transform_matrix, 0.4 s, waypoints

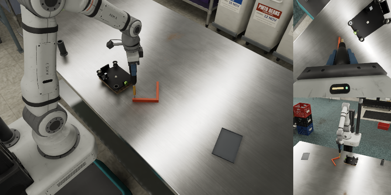R 481 10 199, 0 0 -100, 59 80 0, 34. Base. Camera -43 -594 923, 47 46 -75, 70 -72 -1
matrix: -0.805 0.594 0.001 0.481 0.594 0.805 -0.001 0.010 -0.001 0.000 -1.000 0.199; gripper: 0.034
base: 0.000 0.000 0.000

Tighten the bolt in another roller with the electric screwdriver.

matrix: -0.805 0.593 0.001 0.479 0.593 0.805 0.000 0.008 -0.001 0.001 -1.000 0.200; gripper: 0.000
